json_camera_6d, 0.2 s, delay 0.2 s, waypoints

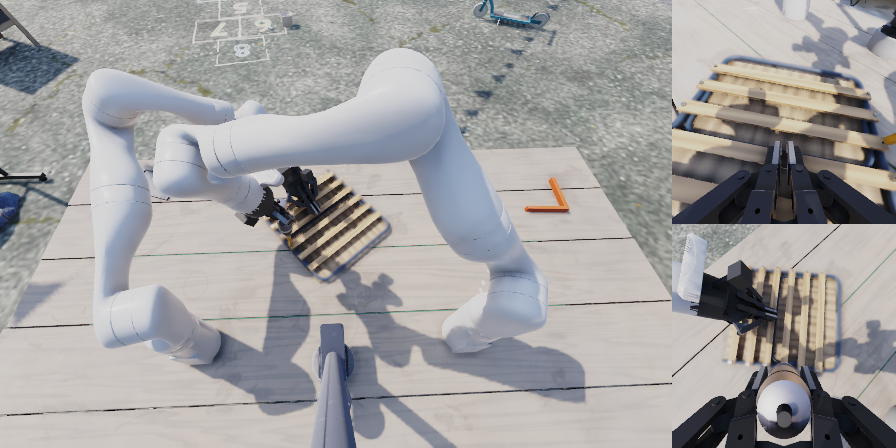R -132 -28 726, 30 20 93, 73 58 -36, 38. L -71 -53 928, 55 78 30, -62 62 -48, 6. Camera 811, 0 -52 -85
{"right": {"position": [-0.132, -0.028, 0.726], "rotation": [0.613, -0.789, -0.027, 0.732, 0.581, -0.356], "gripper": 0.038}, "left": {"position": [-0.071, -0.053, 0.928], "rotation": [0.558, -0.077, -0.827, -0.619, 0.624, -0.476], "gripper": 0.006}}

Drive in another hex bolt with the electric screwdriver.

{"right": {"position": [-0.135, -0.025, 0.729], "rotation": [0.613, -0.790, -0.025, 0.734, 0.581, -0.352], "gripper": 0.028}, "left": {"position": [-0.072, -0.050, 0.933], "rotation": [0.561, -0.078, -0.824, -0.617, 0.625, -0.479], "gripper": 0.008}}
